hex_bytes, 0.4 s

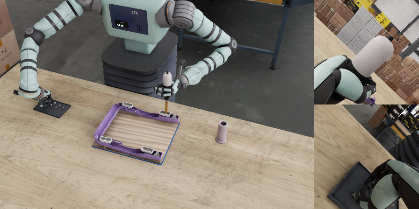R -522 1122 1328, -5 100 2, 41 0 91, 2, tips 15 29 91, 15 51 92, 5 36 62. L 0 937 1215, -99 -3 -15, -14 -4 99, 0, tips 13 -31 102, 17 -37 103, 4 -35 101. Base. Camera 1132, 0 64 77, 100 -1 0

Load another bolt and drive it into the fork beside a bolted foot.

7FC80385B80180081AF858008008008008008008008008007F083E88A800800800FFF800800800800800800800800800800800800
